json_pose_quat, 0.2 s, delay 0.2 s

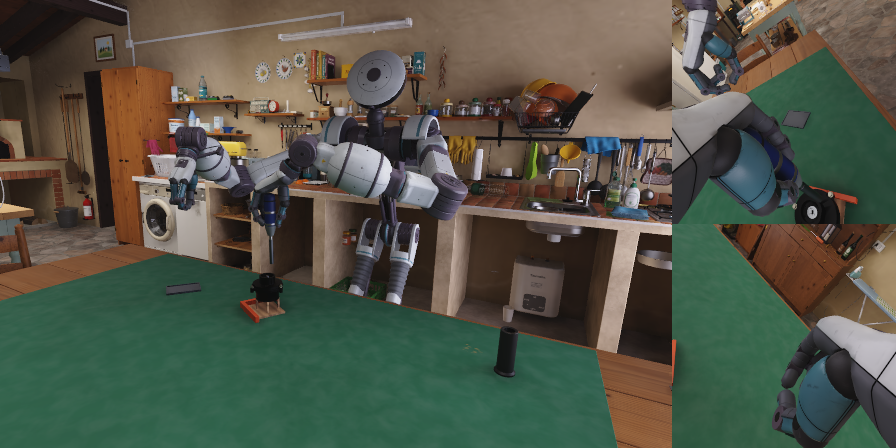R 825 -336 305, 0 0 -100, 91 42 0, 0, tips 24 46 134, 27 71 136, 8 54 93. L 719 -79 284, 0 -2 -100, -17 99 -2, 26, tips 21 -34 153, 33 -80 154, 9 -82 154. Base. Camera 1669 665 531, -86 -46 -21, -48 88 2
{"right": {"position": [0.825, -0.336, 0.305], "rotation": [0.002, 0.537, 0.843, -0.001], "gripper": 0.000, "thumb": [0.024, 0.046, 0.134], "index": [0.027, 0.071, 0.136], "middle": [0.008, 0.054, 0.093]}, "left": {"position": [0.719, -0.079, 0.284], "rotation": [0.001, -0.083, 0.996, -0.009], "gripper": 0.026, "thumb": [0.021, -0.034, 0.153], "index": [0.033, -0.080, 0.154], "middle": [0.009, -0.082, 0.154]}, "base": [0.000, 0.000, 0.000]}

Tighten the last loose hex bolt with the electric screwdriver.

{"right": {"position": [0.825, -0.336, 0.306], "rotation": [0.003, 0.537, 0.843, -0.001], "thumb": [0.024, 0.046, 0.133]}, "left": {"position": [0.727, -0.063, 0.285], "rotation": [0.003, -0.232, 0.973, -0.009], "gripper": 0.011, "thumb": [0.022, -0.061, 0.144], "index": [0.032, -0.067, 0.150], "middle": [0.009, -0.067, 0.148]}}
